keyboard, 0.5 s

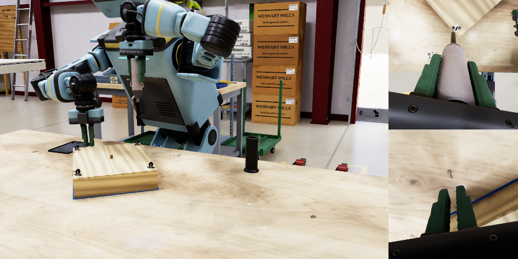R -375 353 1336, 4 100 -5, 100 -4 -5, 10. L -190 121 1296, 0 100 -1, -78 0 62, 33. Base. Camera 1168, 0 22 97, 100 1 0

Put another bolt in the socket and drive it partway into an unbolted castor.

R> d1 f22 s2 k2 q4 j2 L> x33
